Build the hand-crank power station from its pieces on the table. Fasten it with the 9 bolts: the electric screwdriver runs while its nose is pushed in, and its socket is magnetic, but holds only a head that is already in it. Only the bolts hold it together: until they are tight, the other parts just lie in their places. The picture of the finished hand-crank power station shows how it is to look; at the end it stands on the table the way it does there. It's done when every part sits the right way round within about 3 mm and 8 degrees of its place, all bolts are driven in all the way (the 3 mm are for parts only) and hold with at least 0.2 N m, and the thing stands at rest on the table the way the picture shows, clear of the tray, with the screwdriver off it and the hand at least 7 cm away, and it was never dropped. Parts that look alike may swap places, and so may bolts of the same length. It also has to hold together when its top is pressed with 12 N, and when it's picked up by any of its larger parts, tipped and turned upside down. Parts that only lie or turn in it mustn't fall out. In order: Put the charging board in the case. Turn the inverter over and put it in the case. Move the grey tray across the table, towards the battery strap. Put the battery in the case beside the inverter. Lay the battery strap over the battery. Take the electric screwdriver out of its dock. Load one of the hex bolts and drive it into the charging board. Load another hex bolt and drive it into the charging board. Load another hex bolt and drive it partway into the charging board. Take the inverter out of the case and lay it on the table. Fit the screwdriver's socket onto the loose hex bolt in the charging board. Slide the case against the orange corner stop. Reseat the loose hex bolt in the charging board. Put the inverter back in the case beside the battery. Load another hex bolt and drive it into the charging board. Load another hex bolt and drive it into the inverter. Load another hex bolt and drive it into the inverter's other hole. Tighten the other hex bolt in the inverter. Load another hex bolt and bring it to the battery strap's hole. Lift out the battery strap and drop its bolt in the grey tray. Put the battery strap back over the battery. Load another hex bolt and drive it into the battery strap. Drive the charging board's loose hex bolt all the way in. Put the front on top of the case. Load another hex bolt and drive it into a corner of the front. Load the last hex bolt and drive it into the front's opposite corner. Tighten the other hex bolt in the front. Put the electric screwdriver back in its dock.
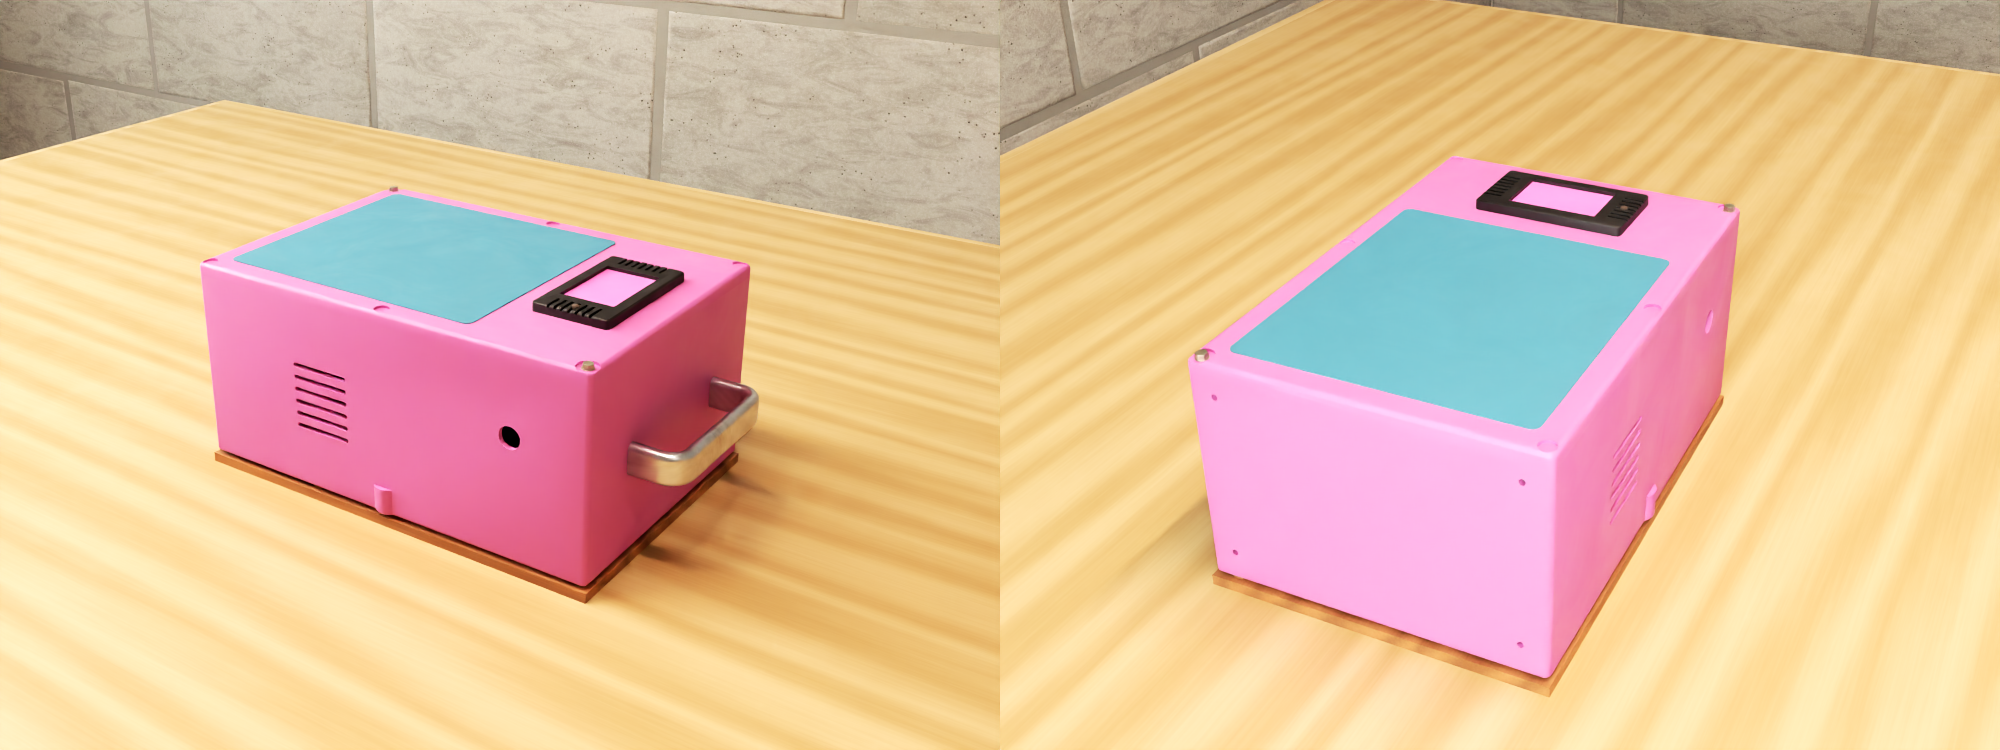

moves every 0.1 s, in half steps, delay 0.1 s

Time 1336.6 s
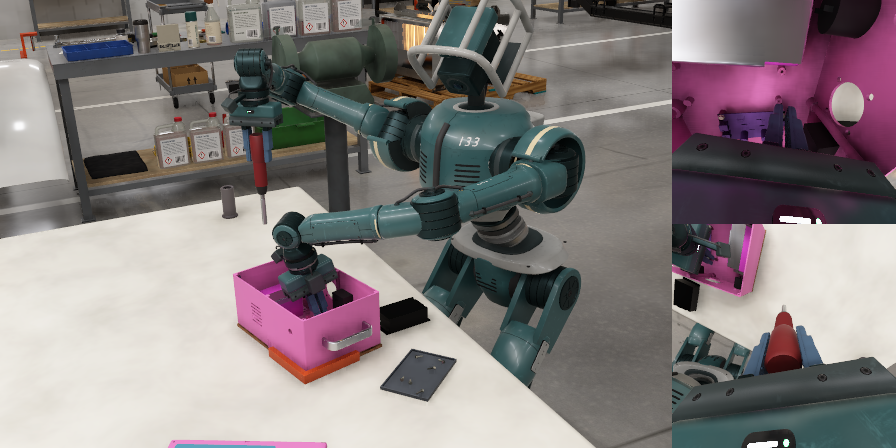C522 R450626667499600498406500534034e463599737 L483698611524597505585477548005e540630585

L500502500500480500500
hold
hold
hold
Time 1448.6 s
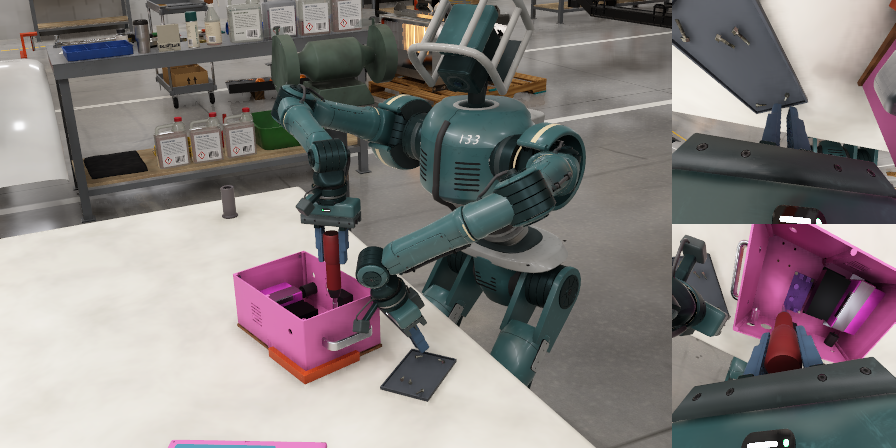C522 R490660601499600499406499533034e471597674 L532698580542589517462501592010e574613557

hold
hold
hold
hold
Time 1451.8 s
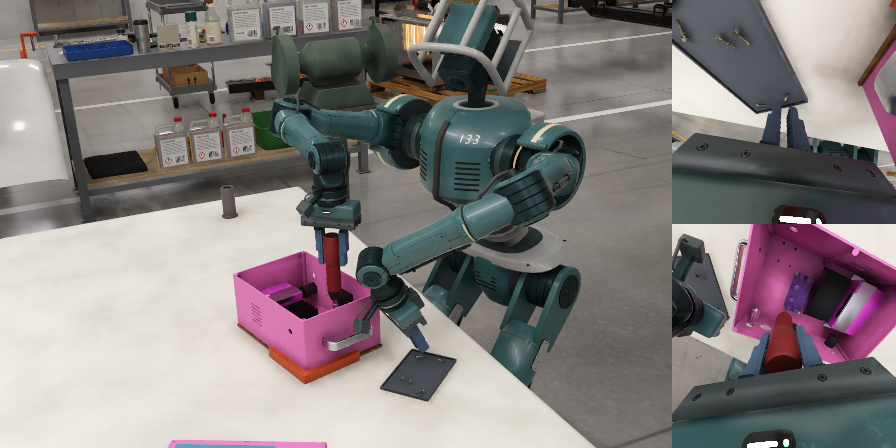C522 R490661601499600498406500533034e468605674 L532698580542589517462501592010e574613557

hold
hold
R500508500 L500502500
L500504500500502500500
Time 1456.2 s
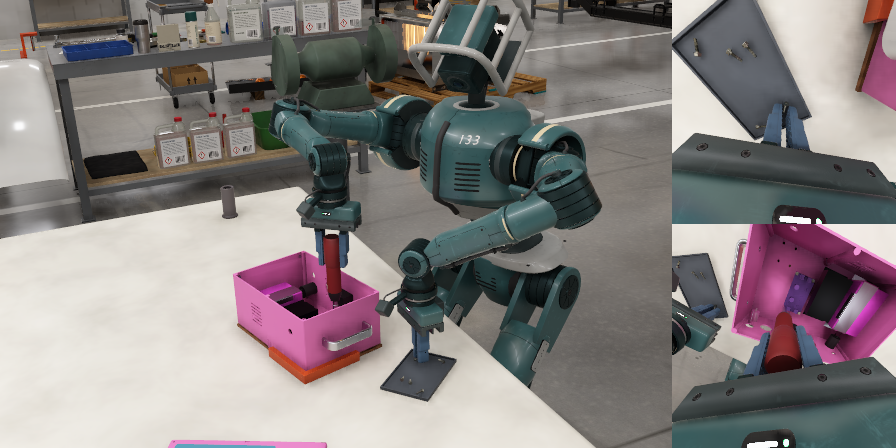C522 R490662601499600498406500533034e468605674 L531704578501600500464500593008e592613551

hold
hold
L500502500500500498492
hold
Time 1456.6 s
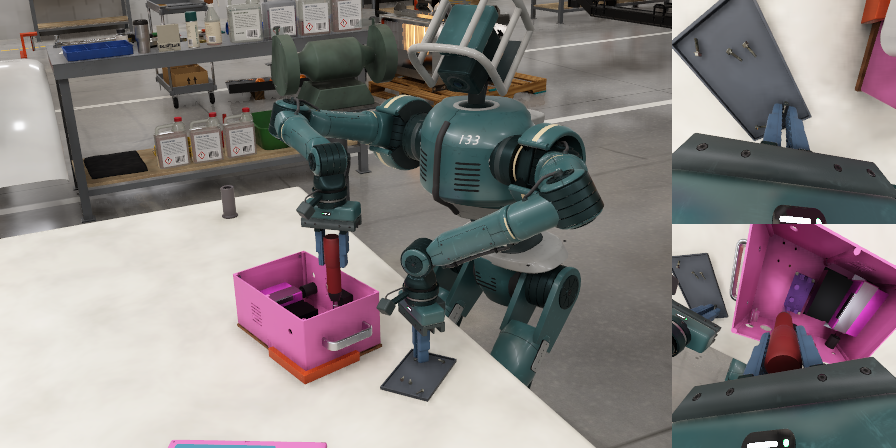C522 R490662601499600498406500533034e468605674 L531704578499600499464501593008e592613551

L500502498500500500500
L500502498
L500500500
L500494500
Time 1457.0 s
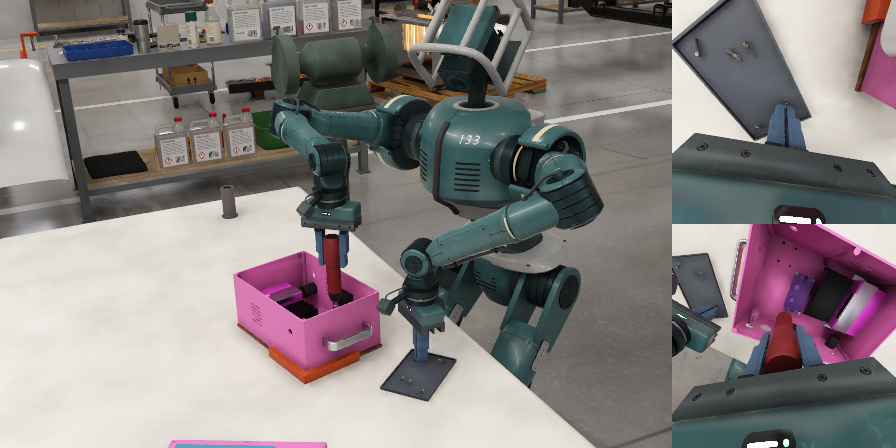C522 R490662601499600498406500533034e468605674 L531704578500600499464501593002e592613551

L500486500
L500480500
L500480500
L498484500
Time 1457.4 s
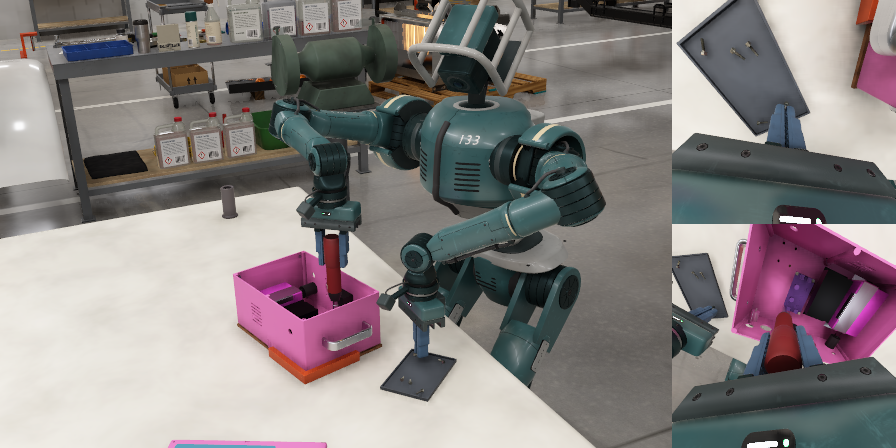C522 R490662601499600498406500533034e468605674 L532701578500600499464501593002e593612551

L498490500
L500496500
hold
hold
hold
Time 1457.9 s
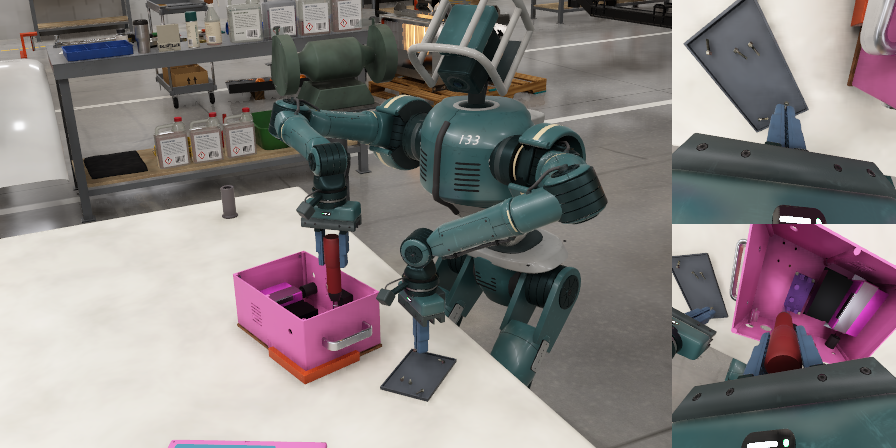C522 R490662601499600498406500533034e468605674 L532699578500600499464501593002e594611551

hold
hold
R500502500
R500496500500500500500
R502496500
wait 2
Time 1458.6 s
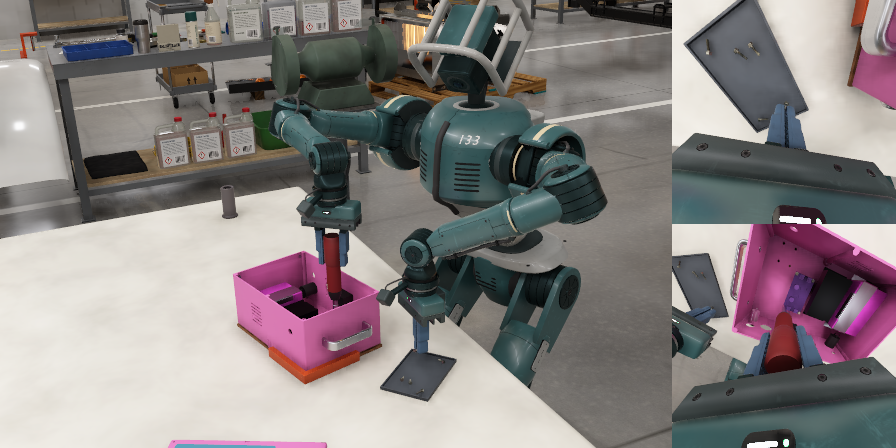C522 R490662601499600498406499533034e468605674 L531699578500600499464501593002e594611551

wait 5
R500500500
R500502500
R500506500
hold
R500508500
hold
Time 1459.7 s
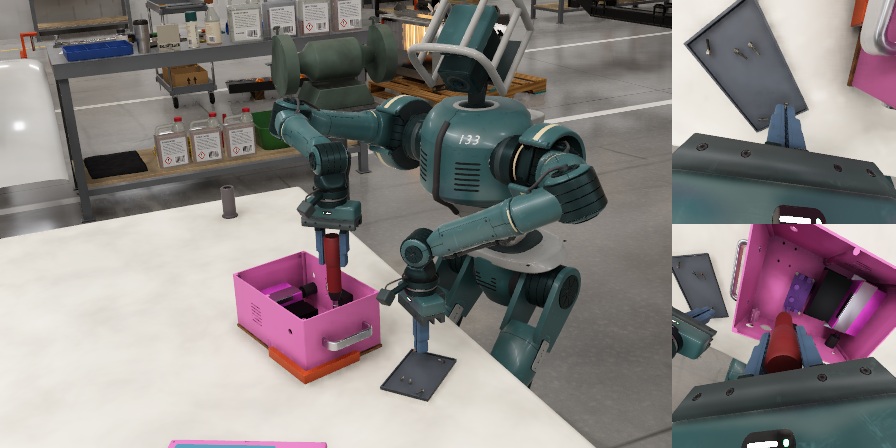C522 R490662601499600498406499533034e468605674 L532699578500600499464501593002e594611551

hold
R500506500
hold
R500508500
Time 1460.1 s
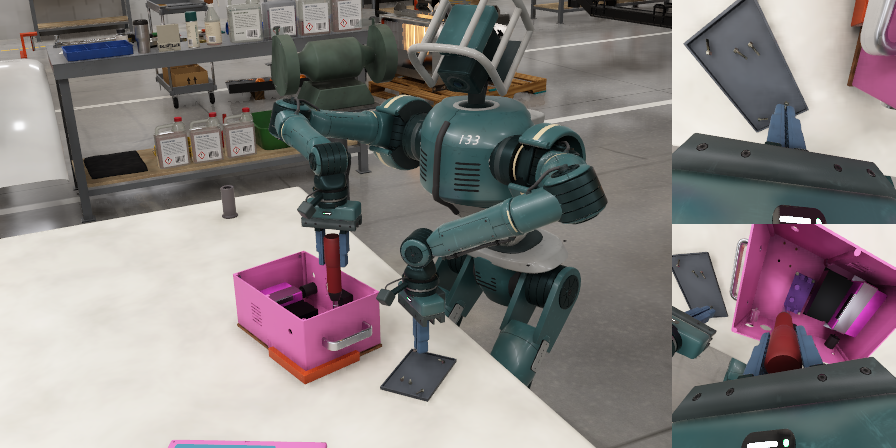C522 R490662601499600498405499532034e468605674 L532699578500600499464501593002e594611551

hold
hold
hold
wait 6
Re492526500
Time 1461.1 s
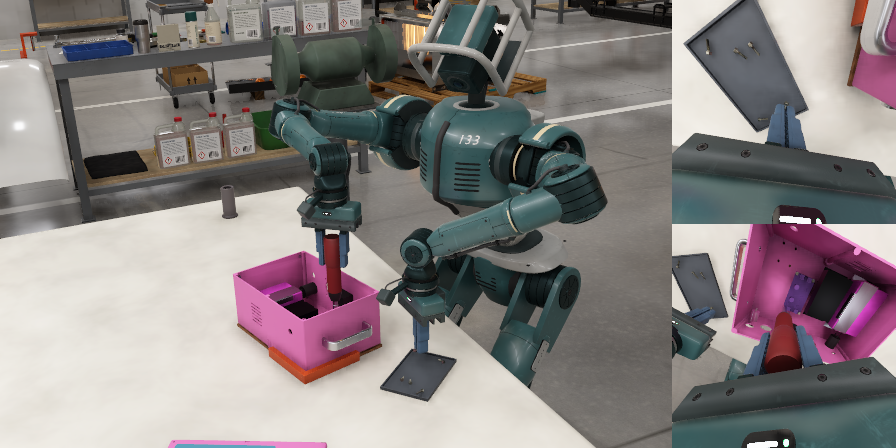C522 R490662601499600498406499533034e468605674 L532699578500600499464501593002e594611551

hold
hold
hold
R500508500
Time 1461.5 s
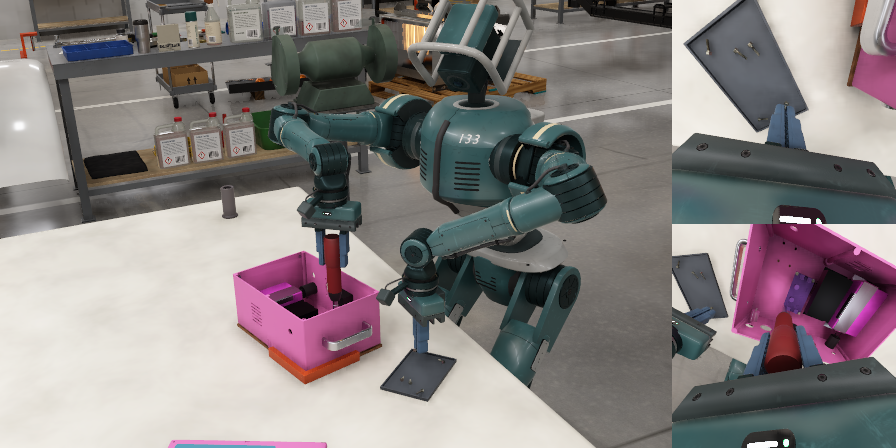C522 R490662601499600498406499533034e467608674 L532699578500600499464501593002e593610551

hold
R500504500 L500498502504504502500
R500500500 L500494504510510508500
R500490500 L502488510519522517500
R502480502 L501480516529534527500
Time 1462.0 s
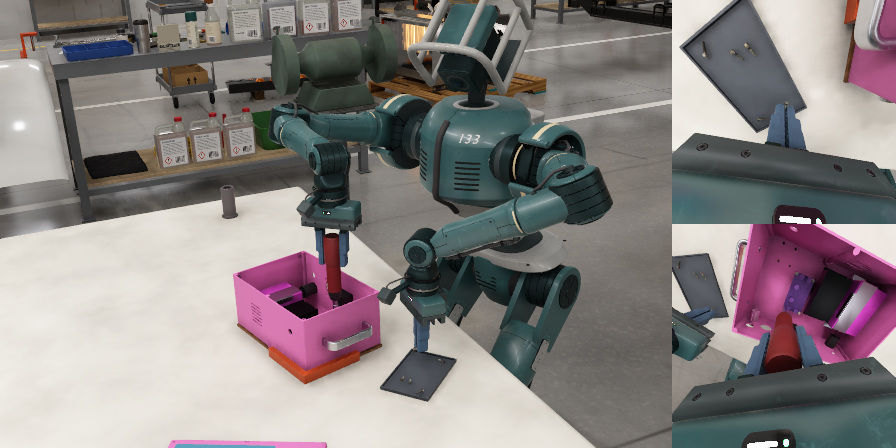C522 R490662601499600498406499533034e467608674 L531698578496600504469495595002e596611551

R502460502 L501474520535542537500
R502442500 L503470522536546543500
R500428498 L503468522536548549500
R500418498 L503464522534548555500
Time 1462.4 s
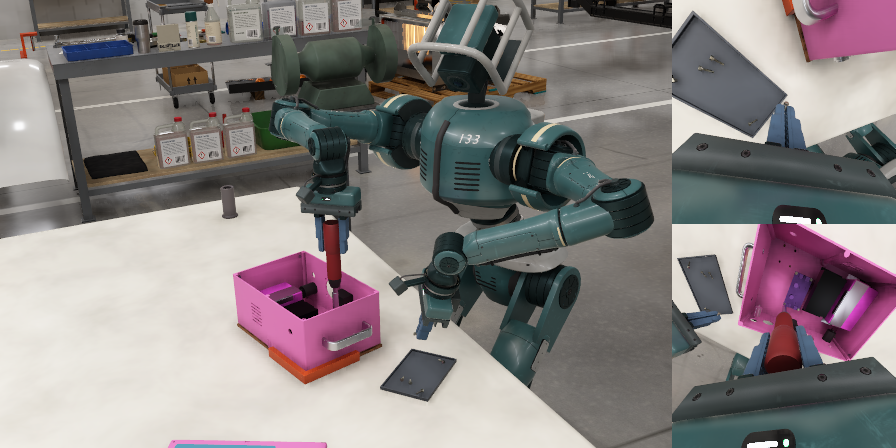C522 R491653601499600498406500533034e468604674 L532692583475591533505467594002e613617550

R502410498 L503462522530544559500
R504408498 L503460520528540563500
R516418497500502500500 L503460518526536567500
R534432497 L505460518523532571500
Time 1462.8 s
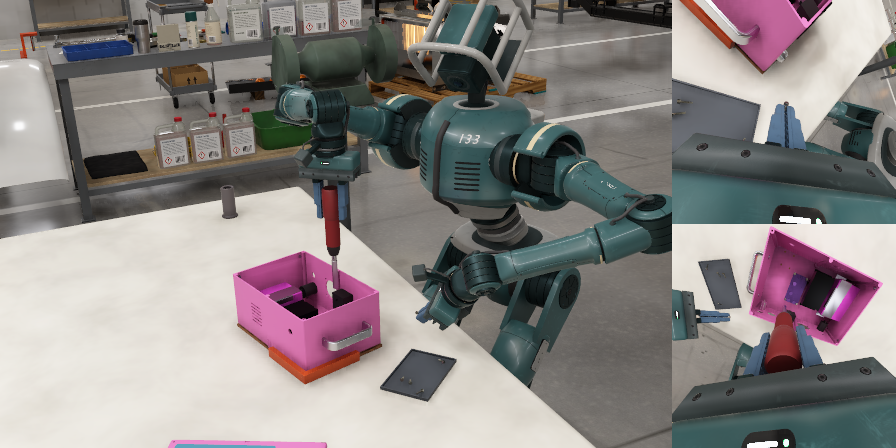C522 R491634601499600498406500533034e472596673 L533684587455565561549461578002e628626552

R558454498 L505460520521526573500
R580470497 L505458520519522573500
R594480497 L503462522518516567500
R596486498 L497468524514510557500
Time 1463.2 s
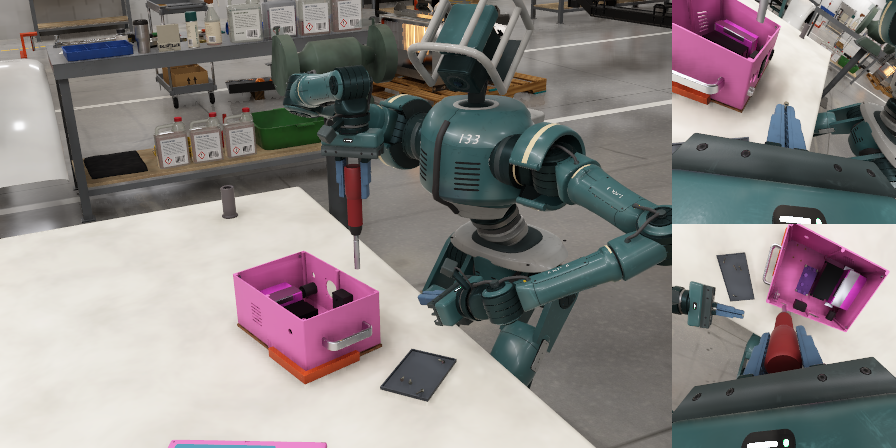C522 R505626600499600498406500534034e478590670 L534675591443528577576483562002e635633555

R596488498 L489478530509506538500e486514495
R592492493e545482472 L483486533505504520500
R578500495 L483492529502502510500
R556508498 L487498522
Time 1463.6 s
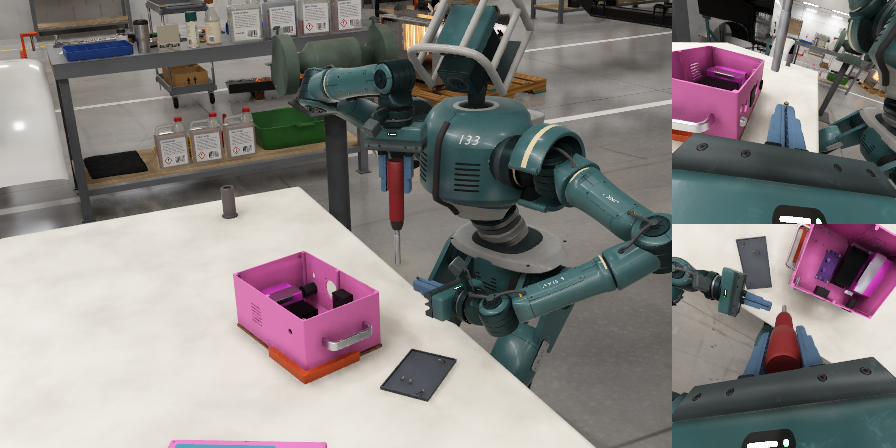C522 R525624599499600498406499534034e486587664 L531671597442508581581499558002e632636555

R532512501 L492500512
R514512499
R502508498
hold
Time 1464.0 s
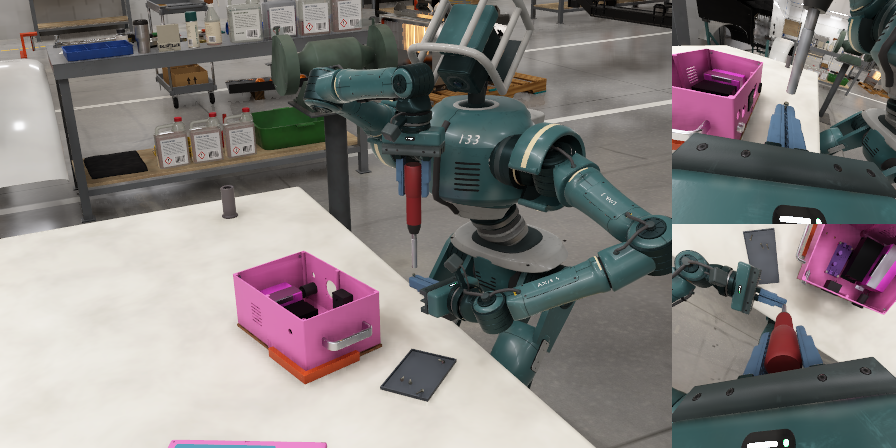C522 R531626599499600498406500534034e490586661 L530671599442508581581500558002e631637554

hold
hold
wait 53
R502500500
R502506502
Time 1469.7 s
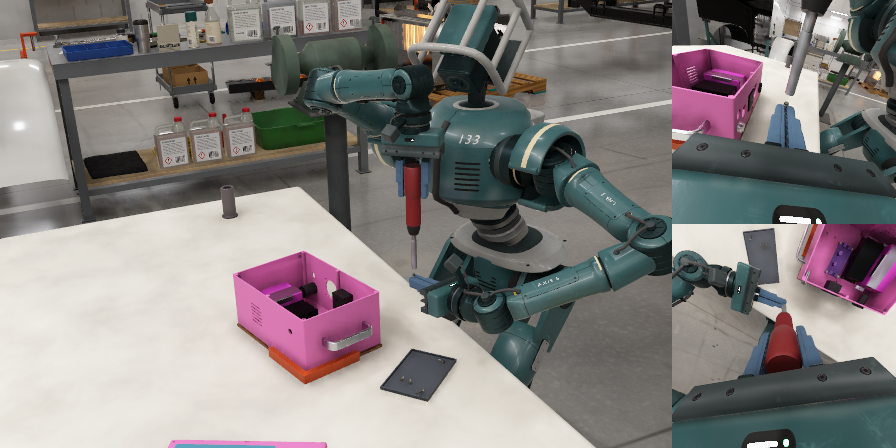C522 R531627599499600498406500534034e489586661 L530671599442508581581500558002e631637554

R500512502
R498512502
R500510500
R502510500
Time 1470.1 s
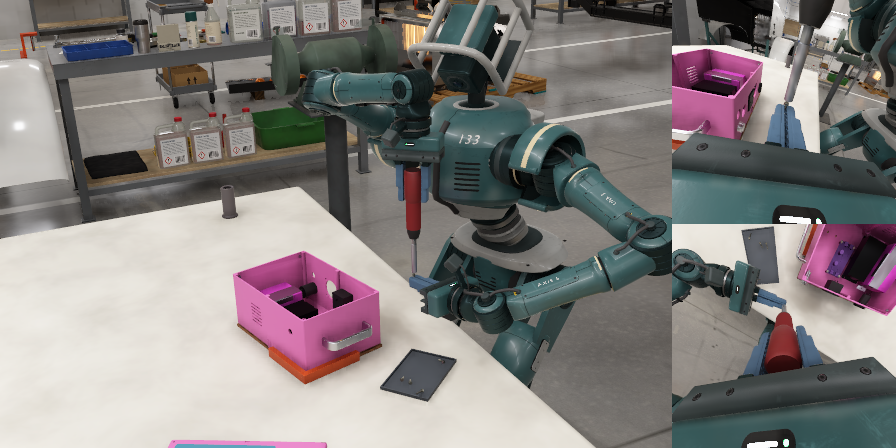C522 R531629599499600498406500534034e489587661 L530671599442508581581500558002e631637554

R502510500
R500510500 L500498500
R500512500
R500514500
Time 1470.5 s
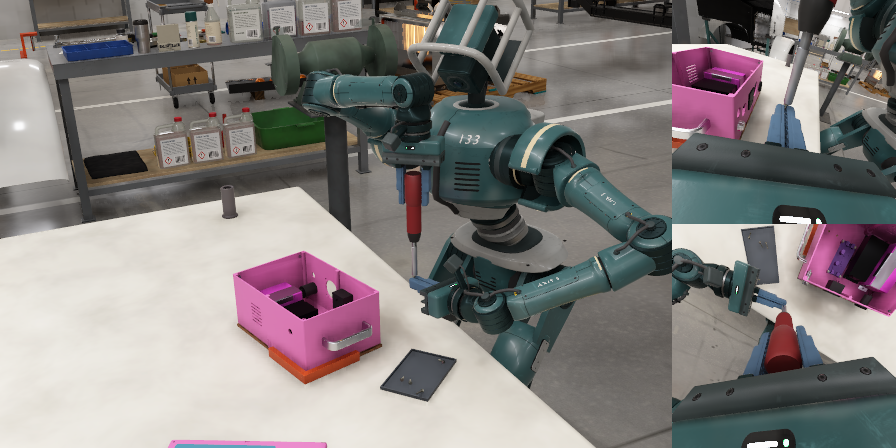C522 R531631599499600498406500534034e488588661 L530672599442509581581500559002e631637554

R500516500
hold
hold
hold
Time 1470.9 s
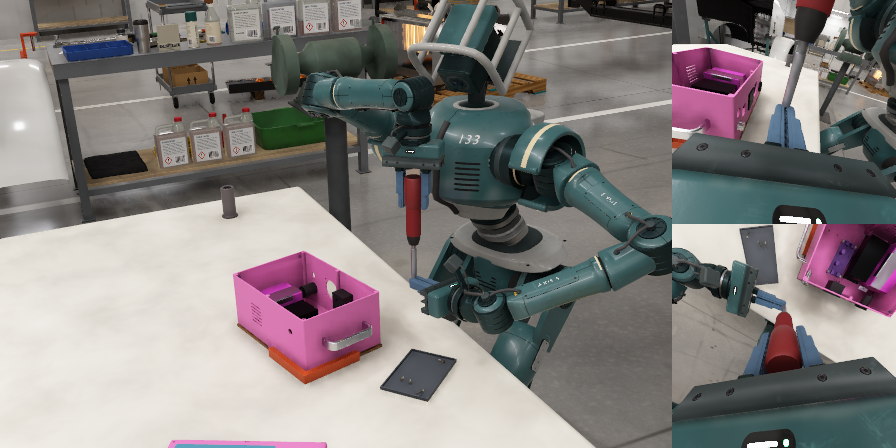C522 R531632599498600498406499534034e488589661 L530672599442509581581500558002e631637554

hold
hold
hold
R500500500
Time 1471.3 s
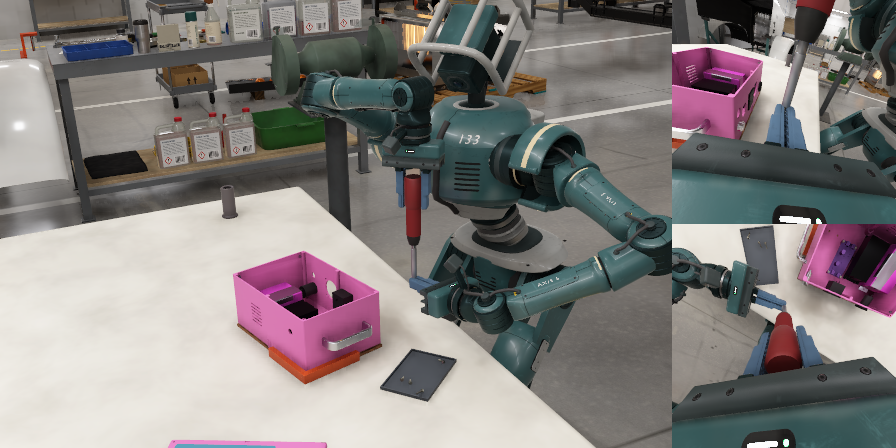C522 R531632599499600498406499534034e488589661 L530672599442509581581500558003e631637554

R500494500
hold
hold
hold
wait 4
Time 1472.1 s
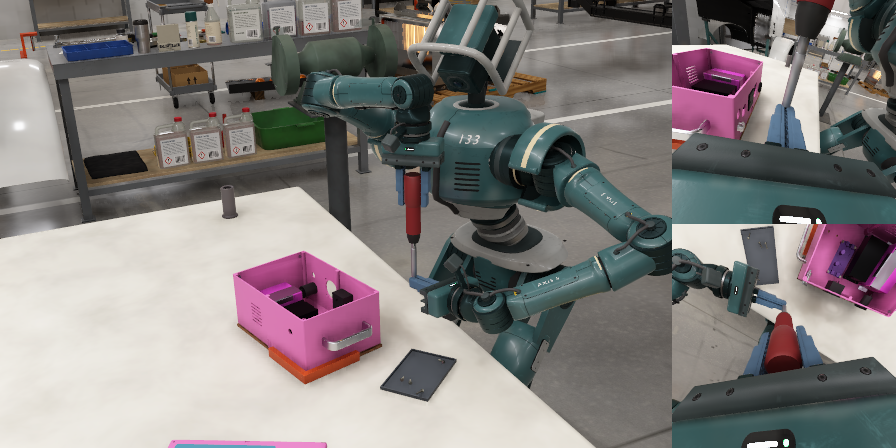C522 R531631599499600498406500534034e488588661 L530671599442509581581500558002e631637554

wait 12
L500498500500500500514
L500498500500500500508
hold
R500500500
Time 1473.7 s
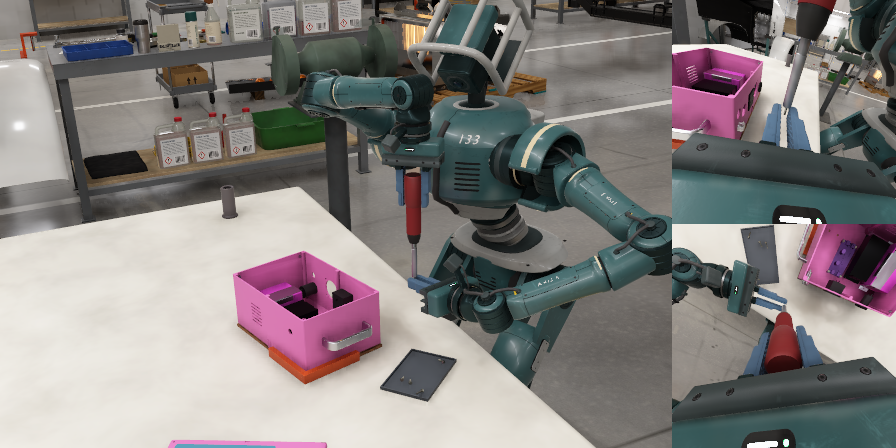C522 R531631599499600498406500534034e488588661 L530671599442509581581500558010e631637554

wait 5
R500496500 L502498498
R500490500 L502498496
R500480500 L504500494
R500476500 L504500494
R500478500 L504500494
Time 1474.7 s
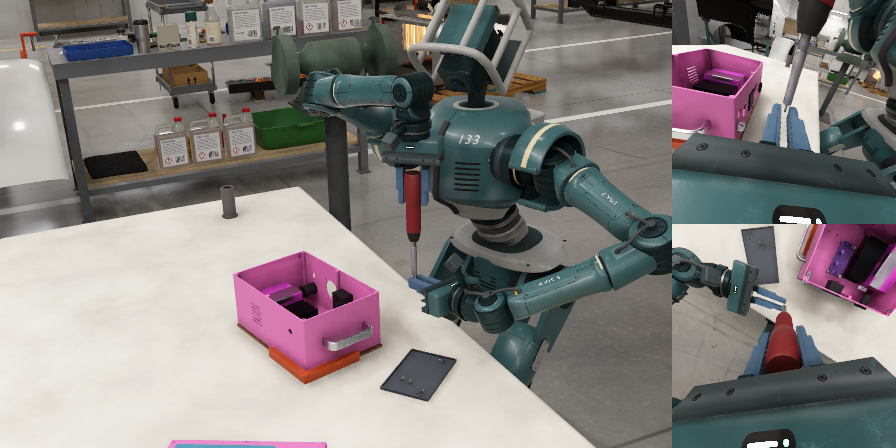C522 R531630599499600498406500534034e489588661 L530671599442509581581500558010e631636554

R500484500 L504500496
hold
hold
hold
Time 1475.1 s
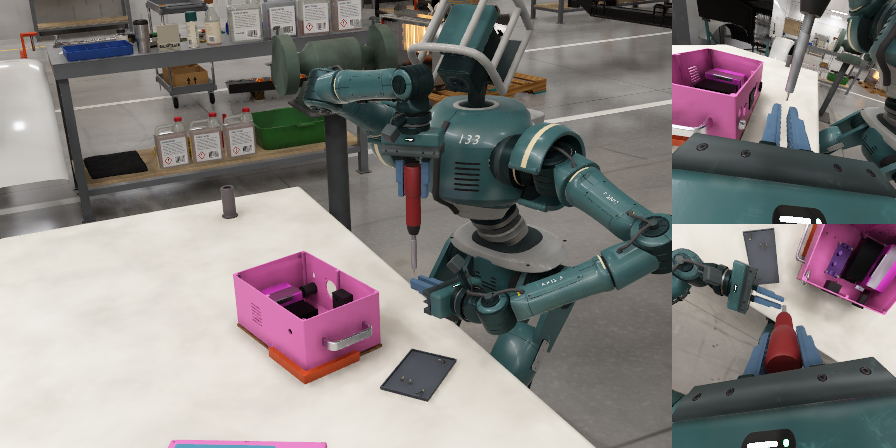C522 R531626599499600498406500534034e490586661 L531671598442509581581500558010e632636555

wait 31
R494498502 L498500496496500502505
R482498505 L498502492488498504500
R459500515 L497506482472496507500
R435500528 L493512468454494512497
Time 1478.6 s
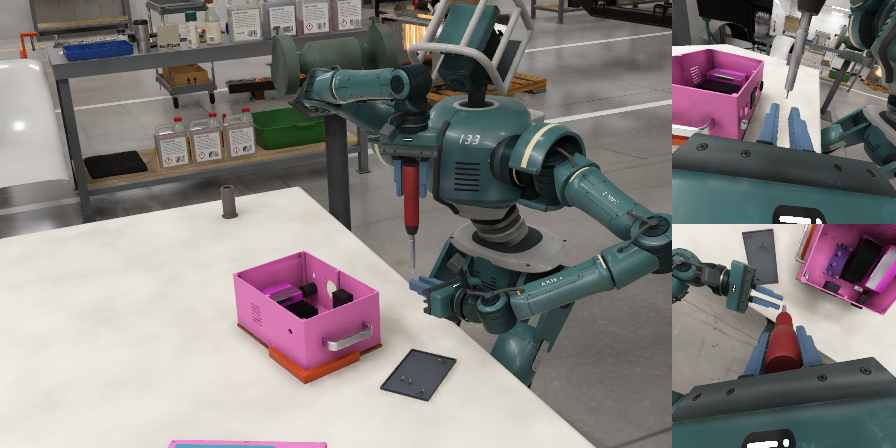C522 R529626599499600498406500534034e488586662 L531671597441511580581503559015e632636555

R417498535 L490518456437494514500
R404496540502500500500 L490524450427496515500
R400496540 L492528446425500513500
R399498538 L492534444424504509500
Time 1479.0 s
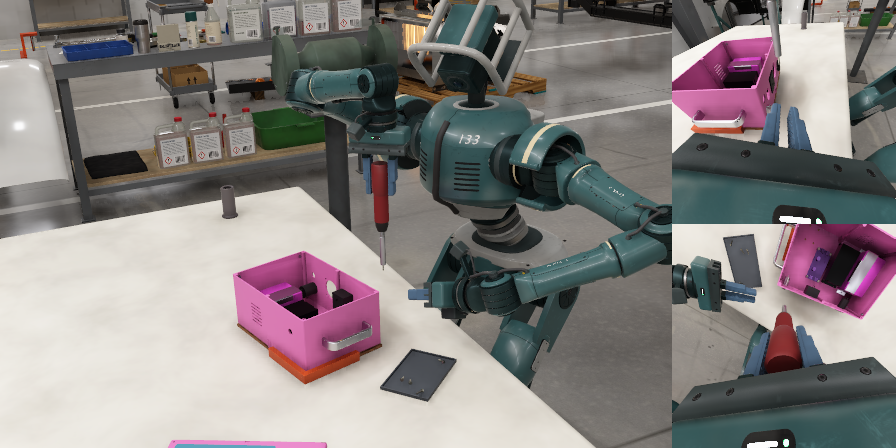C522 R513627606499600498406500534034e478588671 L529675589436537568577535553012e636632555

R401498538 L492536442422508507500
R400498540e468496565 L494536442422512503500
R405504538 L494536442424514497500
R413510535500500500500e476506553 L494538442424518493500
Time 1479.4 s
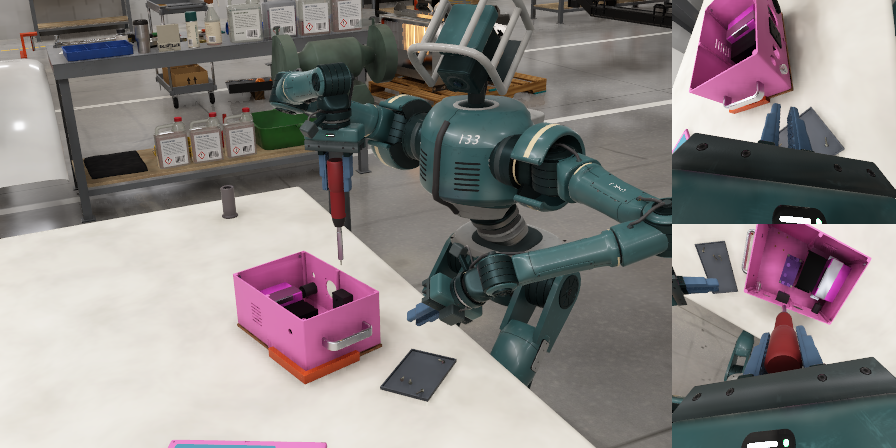C522 R491627614499600499406500534034e468591684 L528682577437565542576561521012e636629555

R429526527 L496540440424522489500
R453542516 L498538438427524483500
R476560509 L498536438429526479500e451488484
R490572504 L496536438429528473500
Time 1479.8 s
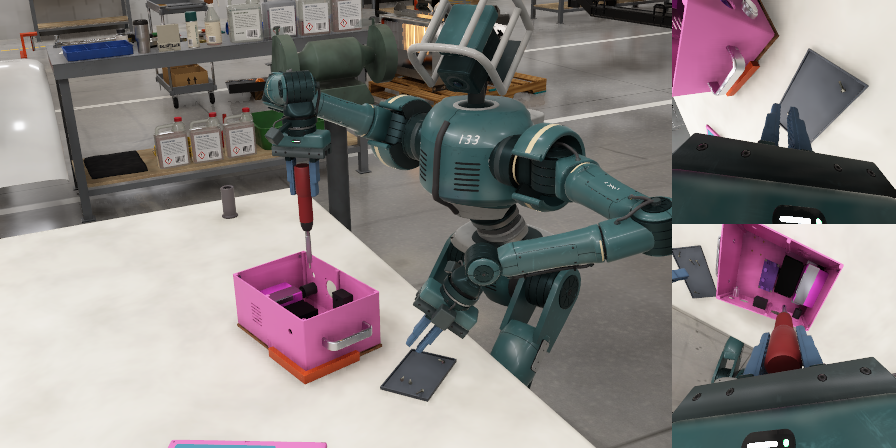C522 R476632620500600499406500534034e463594693 L527690564446584511580554476012e629627553

R498574500 L498532440433528470500
R502570498 L500526444441526470500
R502560500 L502520454455522474500
R500544502 L501512470469514481500
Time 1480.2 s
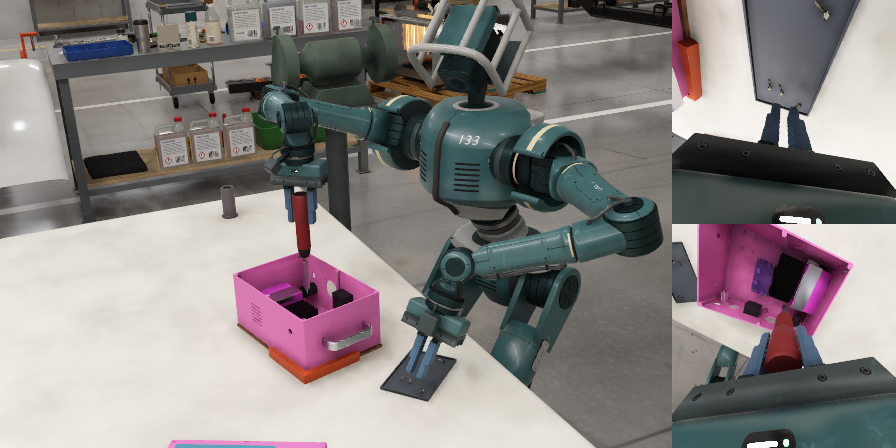C522 R475648620499600499406500534034e460601695 L527697552463590478579518442012e617626550

R498530502 L503506486482506487500
R500520502 L500502496492502494500
hold
R502500500 L500500500
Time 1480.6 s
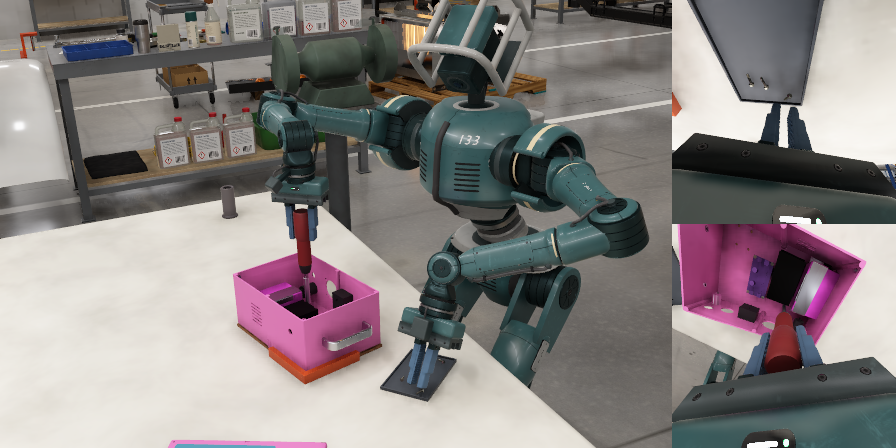C522 R475656621499600499406500534034e459605695 L527699548471589466576500435012e612626549

hold
R500498500
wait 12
R500500500
R496502498
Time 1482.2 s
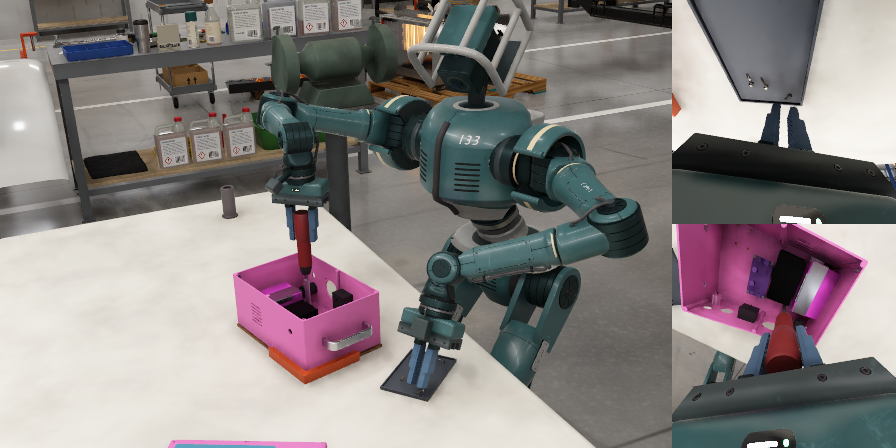C522 R475656621499600499406500534034e459605695 L527699548471589466576500435012e612626549

R494504498
R494506498
R498506500
R500504500
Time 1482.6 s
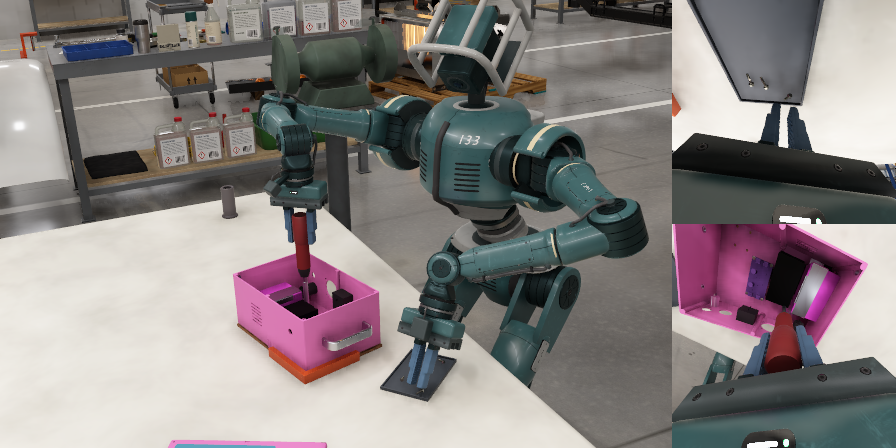C522 R474658620500600499406500534034e459606695 L527699548471589466576500435012e612626549

R500504500
R500504500
R500502500
R500498500
hold
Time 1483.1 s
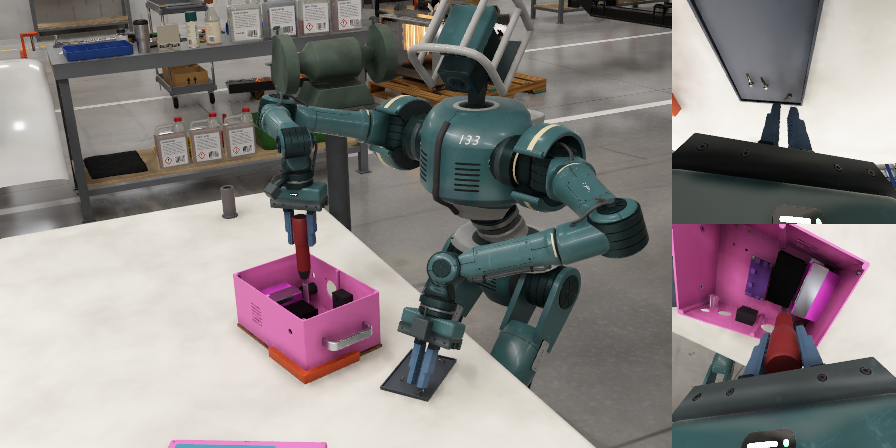C522 R474658620500600499406500534034e459606695 L527699548471589466576500435012e612626549

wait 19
R498496500
hold
R500500498
R500504498
R500504500
